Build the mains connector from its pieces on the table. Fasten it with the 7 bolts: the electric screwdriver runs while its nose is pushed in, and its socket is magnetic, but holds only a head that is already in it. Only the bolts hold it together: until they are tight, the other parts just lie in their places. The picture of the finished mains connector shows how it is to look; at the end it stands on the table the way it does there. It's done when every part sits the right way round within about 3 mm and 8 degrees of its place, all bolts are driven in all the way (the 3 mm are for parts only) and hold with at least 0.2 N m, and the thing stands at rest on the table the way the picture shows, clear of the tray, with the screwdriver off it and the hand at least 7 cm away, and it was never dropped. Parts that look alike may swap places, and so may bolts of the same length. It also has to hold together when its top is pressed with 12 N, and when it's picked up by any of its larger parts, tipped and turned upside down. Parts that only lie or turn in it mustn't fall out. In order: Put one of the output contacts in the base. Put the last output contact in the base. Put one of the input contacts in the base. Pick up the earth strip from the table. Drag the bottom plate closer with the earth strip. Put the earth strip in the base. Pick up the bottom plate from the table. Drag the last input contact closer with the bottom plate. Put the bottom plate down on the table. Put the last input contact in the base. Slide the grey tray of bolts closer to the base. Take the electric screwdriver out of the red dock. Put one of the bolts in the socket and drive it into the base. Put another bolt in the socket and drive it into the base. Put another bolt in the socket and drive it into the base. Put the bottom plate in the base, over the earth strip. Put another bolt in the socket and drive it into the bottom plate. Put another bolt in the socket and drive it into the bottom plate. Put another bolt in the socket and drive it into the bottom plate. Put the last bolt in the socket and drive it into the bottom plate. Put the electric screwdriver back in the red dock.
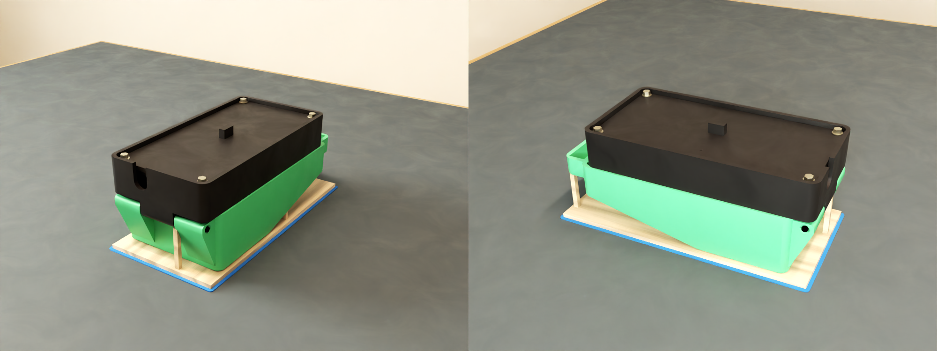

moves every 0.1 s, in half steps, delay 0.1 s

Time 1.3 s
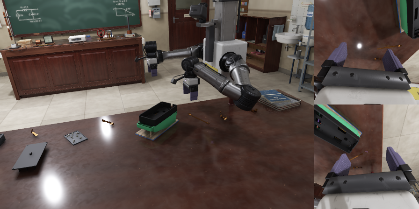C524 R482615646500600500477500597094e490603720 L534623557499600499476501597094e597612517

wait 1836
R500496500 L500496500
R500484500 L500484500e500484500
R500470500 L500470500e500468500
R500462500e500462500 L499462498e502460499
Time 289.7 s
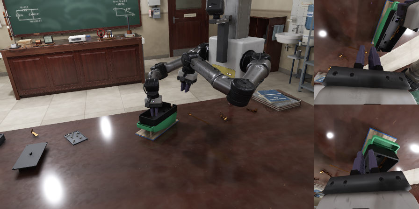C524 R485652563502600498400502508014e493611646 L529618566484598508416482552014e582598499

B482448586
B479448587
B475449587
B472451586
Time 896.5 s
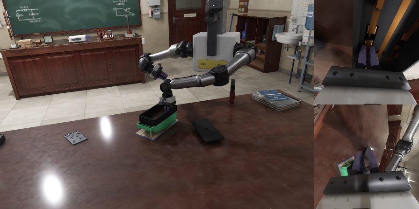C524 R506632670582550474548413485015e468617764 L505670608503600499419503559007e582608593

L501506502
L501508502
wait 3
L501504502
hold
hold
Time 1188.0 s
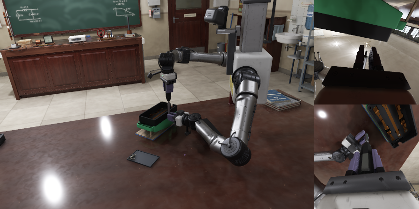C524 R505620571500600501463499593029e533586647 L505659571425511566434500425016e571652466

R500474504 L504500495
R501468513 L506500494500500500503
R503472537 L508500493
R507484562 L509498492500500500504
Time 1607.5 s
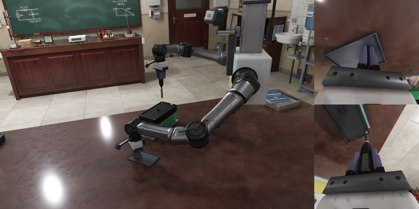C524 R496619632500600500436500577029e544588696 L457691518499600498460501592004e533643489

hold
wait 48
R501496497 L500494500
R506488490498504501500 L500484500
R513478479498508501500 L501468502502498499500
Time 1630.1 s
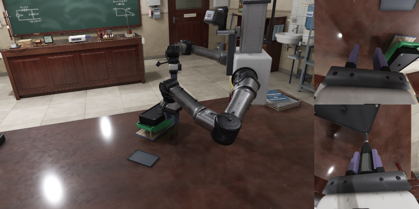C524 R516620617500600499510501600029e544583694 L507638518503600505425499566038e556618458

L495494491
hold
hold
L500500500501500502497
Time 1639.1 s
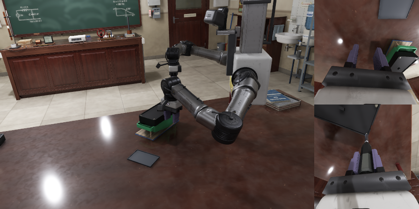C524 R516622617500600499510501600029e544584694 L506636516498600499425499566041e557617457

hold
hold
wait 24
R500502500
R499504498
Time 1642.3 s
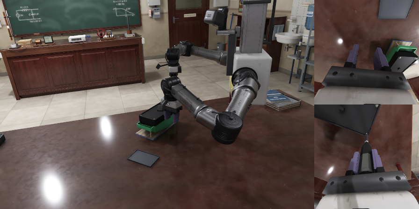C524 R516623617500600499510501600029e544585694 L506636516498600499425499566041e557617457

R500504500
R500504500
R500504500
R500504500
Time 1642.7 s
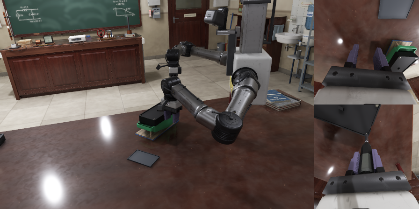C524 R516625617500600499510501600029e543586694 L506636516498600499425499566041e557617457

R500506500
R500506500
R500506500
R500506500
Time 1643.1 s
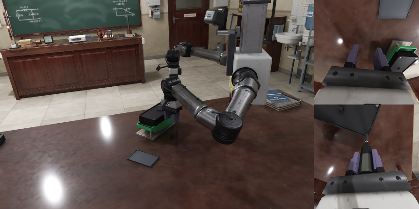C524 R516626617500600499510501600029e543587694 L506636516498600499425499566041e557617457

R500504500
R500502500
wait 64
R500506500
R500510500
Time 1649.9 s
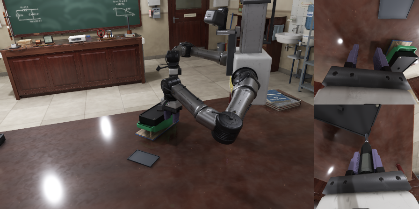C524 R516627617500600499510501600029e543587694 L506636516498600499425499566041e557617457

R500514500
R502516499
R502516499
R502516499
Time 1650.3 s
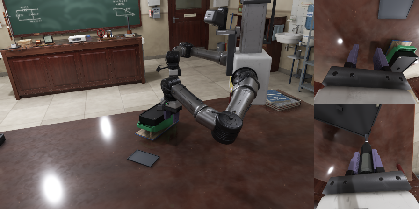C524 R516628617500600499510501600029e543587694 L506636516498600500425499566041e557617457

hold
R502518499
hold
hold
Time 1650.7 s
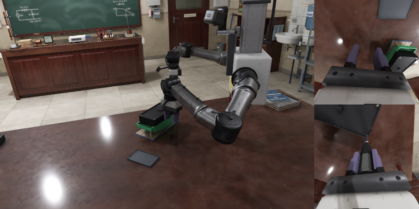C524 R516628617500600500510500600029e543587694 L506636516498600500425499566041e557617457

hold
hold
hold
R502516499
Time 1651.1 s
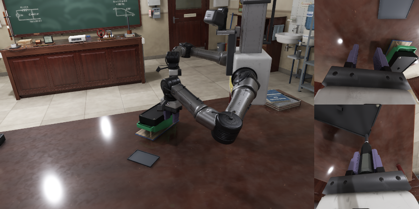C524 R516628617500600499510501600029e543588694 L506636516498600500425499566041e557617457

R502516499
hold
R502516499
R502516499
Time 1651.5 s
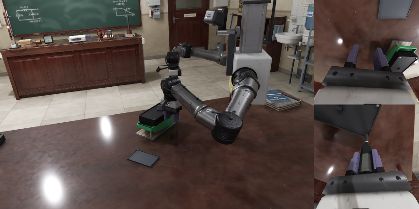C524 R516628617500600499510501600029e543588694 L506636516498600500425499566041e557617457

R502516499
hold
hold
R502516499
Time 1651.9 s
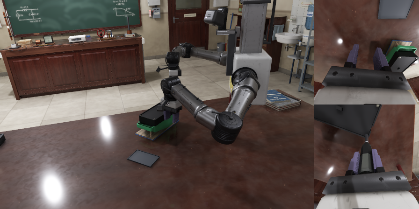C524 R516628617500600500510500600029e543588694 L506636516498600500425499566041e557617457

hold
hold
hold
R502516499
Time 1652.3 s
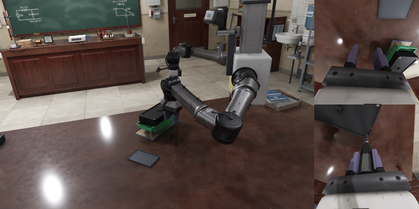C524 R516629617500600500510500600029e543588694 L506636516498600500425499566041e557617457

hold
R502516499
hold
hold
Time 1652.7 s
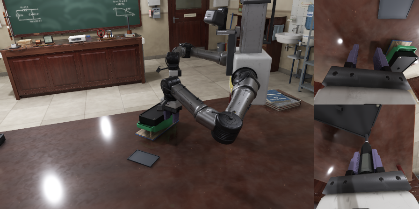C524 R516629617500600500510500600029e543588694 L506636516498600500425499566041e557617457

hold
hold
hold
hold
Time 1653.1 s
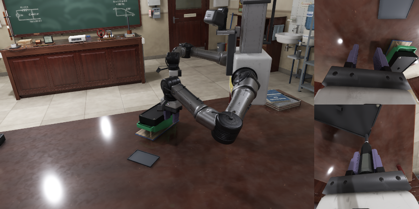C524 R516629617500600500510500600029e543588694 L506636516498600500425499566041e557617457

hold
hold
hold
hold
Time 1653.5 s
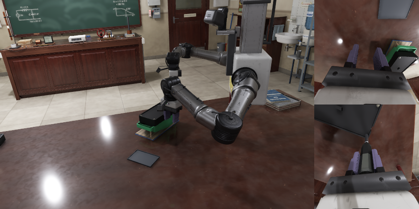C524 R516629617500600500509500600029e543588694 L506636516498600500425499566041e557617457

hold
hold
hold
hold
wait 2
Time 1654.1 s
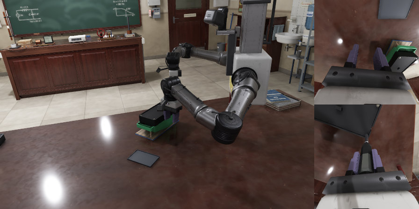C524 R516629617500600500510500600029e543588694 L506636516498600500425499566041e557617457

hold
hold
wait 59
R500506500
R502498499
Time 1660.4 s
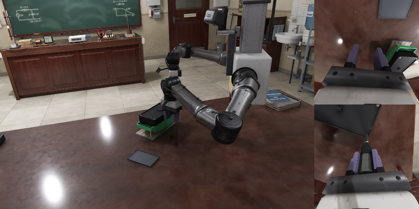C524 R516629617500600500510500600029e543588694 L506636516498600500425499566041e557617457

R502484499
R502468499
R500444500e505464497
R501432502
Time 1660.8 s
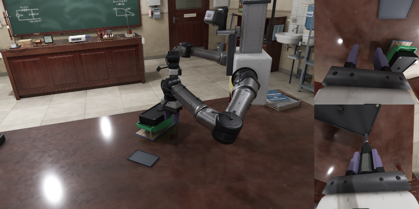C524 R517626617500600500510500600029e543587694 L506636516498600499425499566041e557617457

R499440503
R500458500
R500478500
L500500500
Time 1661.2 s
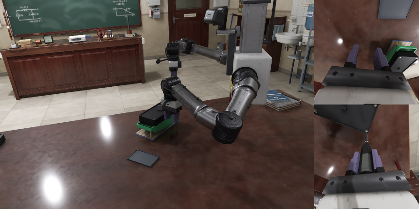C524 R517614617500600499510501600029e544580693 L506636516498600500425499566041e557617457

hold
hold
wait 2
B500500495
B500500488
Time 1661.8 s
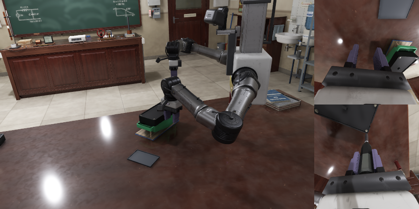C524 R517613617500600499510501599029e545579693 L506636516498600499425499567041e556617458

B500500480
B500500472
B500500464
B500500457
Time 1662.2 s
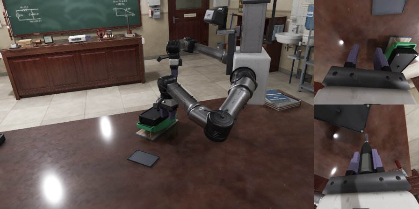C524 R519613624500600499517501599029e550579697 L501636524498600500430499571041e550617461

R500498500 B500500450
B500500443
B500500437
B500500432
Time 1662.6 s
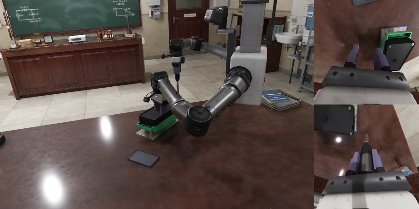C524 R525613640500600499532501595029e566579707 L492636544498600500442499581041e531617473

B500500428
B500500424
B500500420
B500500418
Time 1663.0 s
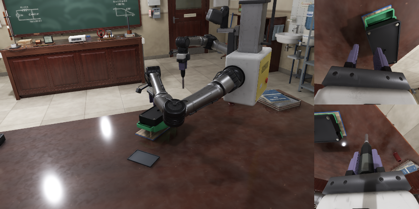C524 R539613663500600500554501584029e599579719 L483636578498600500464499593041e502617503

B500500417
B500500415
B500500415
B500500416
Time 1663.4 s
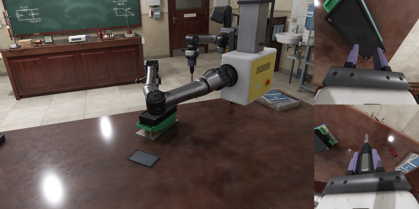C524 R556613680499600500571501570029e622579721 L483636609498600501485499599041e488617527

B500500417
B500500420
B500500423
B500500426
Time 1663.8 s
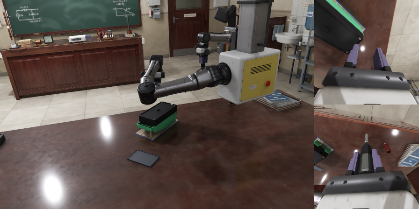C524 R582613695499600500587501549029e660579716 L493636646499600501512499599041e474617571

B500500430
B500500435
B501500441
B501500448
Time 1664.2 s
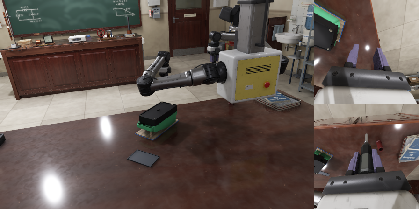C524 R603613702499600500595501531029e683579707 L506636671499600501531499595041e472617601

B500500455
B500500461
B500500469
B500500477
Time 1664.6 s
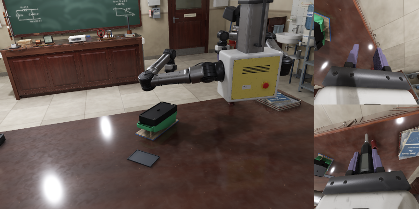C524 R615613703499600500598501520029e694579700 L515636683499600501541499591041e474617616

B500500485
hold
hold
hold
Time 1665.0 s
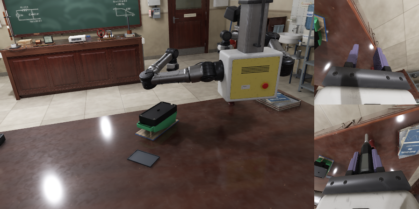C524 R618613704499600500599501517029e699579697 L518636687499600501544499590041e475617623

hold
hold
hold
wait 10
R503500494
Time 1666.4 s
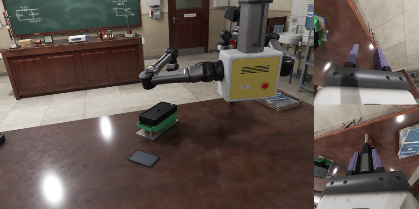C524 R618613704499600500599501517029e699579697 L518636687499600502544499590041e475617623

R506502483
R513508463500502500500
R520514441
R525516426500502500500
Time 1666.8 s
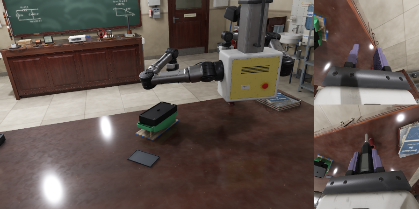C524 R620615698499600500599501516029e701579697 L518636687499600502544499590041e475617623

R527518421500504500500
R528520420
R528526423500504500500
R521532435
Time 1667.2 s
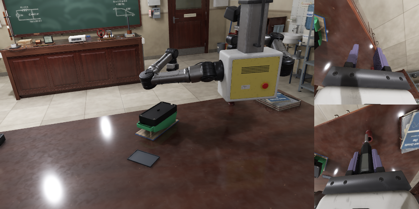C524 R626619681499600501599501514029e706580696 L518636687499600502544499590041e475617623

R513538454
R506536474
R503528489
R502514499
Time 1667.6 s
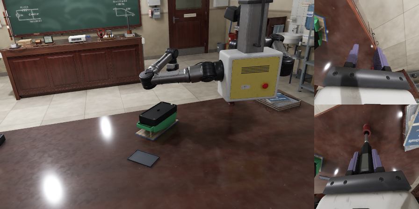C524 R629627673499600501599501513029e707583696 L518636687499600502544499590041e475617623

hold
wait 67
R500500500
R500504500
R500508500
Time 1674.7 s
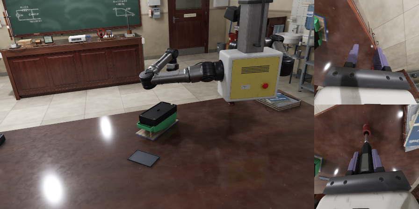C524 R629628673499600501599501513029e707584696 L518636687499600502544499590041e475617623

R500518500
R500530500
R501542502e500520504
R501550502
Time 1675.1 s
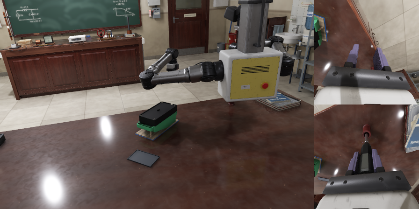C524 R629634673499600501599501513029e707588697 L518636687499600502544499590041e475616623

R501556502
R500562500
R500556500
R500546500
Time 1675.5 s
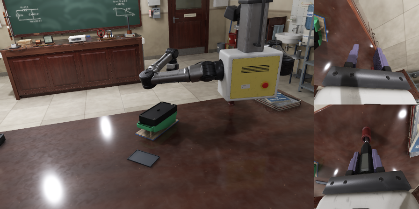C524 R629645673499600501599501513029e707594698 L518636687499600501544499590041e475616622

R500536500
R500528500
R500518500
R500510500
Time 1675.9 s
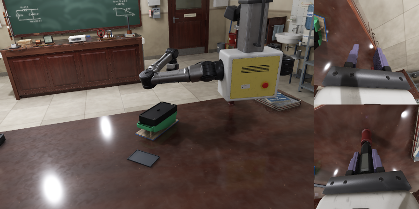C524 R629653673499600501599501513029e707600698 L518636687499600502544499590041e475616622

R500504500
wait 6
R500500500500500500515
hold
hold
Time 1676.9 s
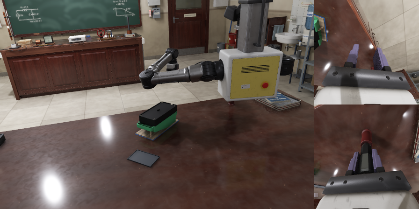C524 R629655673499600501599501513029e707601698 L518636687499600502544499590041e475616622

hold
hold
hold
R500498500
